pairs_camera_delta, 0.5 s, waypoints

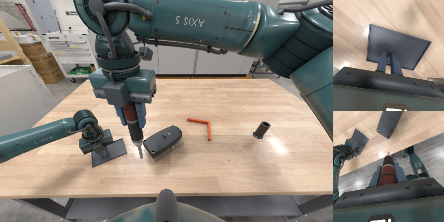R -80 24 296, 0 78 63, 99 11 -13, 34. L -277 195 550, 0 78 63, 87 -31 38, 13. Base. Head 0 39. Camera 1273, 0 -78 -63

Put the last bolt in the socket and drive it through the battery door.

R: position x=+0 y=-1 z=-1 grip=-34 | L: position x=+1 y=-6 z=-8 rotation rx=-0.1 ry=+0.0 rz=+0.0 grip=-4
